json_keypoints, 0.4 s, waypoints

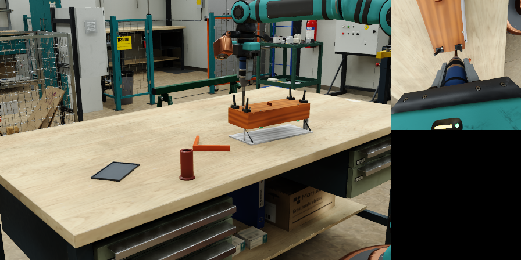R 693 137 251, 0 2 -100, -100 0 0, 37. Camera -587 1229 505, 80 -54 -26, -57 -82 -2
{"arm": {"points": [692.0, 134.5, 370.5, 721.0, 137.2, 250.7, 664.2, 137.1, 250.4]}}

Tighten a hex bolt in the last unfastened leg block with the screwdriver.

{"arm": {"points": [692.0, 134.2, 364.7, 716.0, 136.9, 244.8, 669.1, 136.9, 244.6]}}
